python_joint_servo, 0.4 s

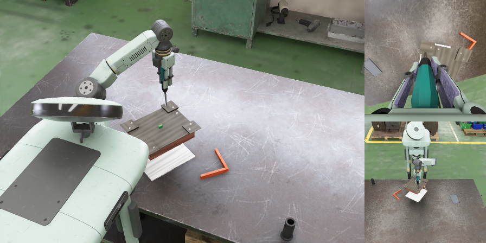R joints -45 113 68 78 70 115 -20, 742 21 341, -1 0 -100, -36 -93 0, 27. Torso joints 615. Base. Camera -530 -610 1448, 67 29 -69, 39 -92 -1
arm.servo_j([-0.788, 1.972, 1.188, 1.356, 1.228, 2.009, -0.354])
arm.gripper.move(0.027)
torso.move(0.615)
base.move(0.000, 0.000, 0.000)

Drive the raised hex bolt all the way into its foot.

arm.servo_j([-0.798, 1.991, 1.207, 1.357, 1.204, 1.993, -0.558])
arm.gripper.move(0.000)
